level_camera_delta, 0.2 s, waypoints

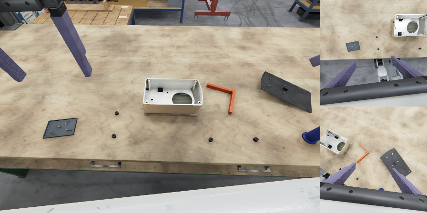R 481 252 343, -27 90 34, 93 16 32, 128. L -223 201 232, 1 100 1, 100 -1 9, 128. Base. Head -5 55. Camera 1288, 0 82 58, 100 0 0

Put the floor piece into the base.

R503507517493521504500 L500501500 B500500500
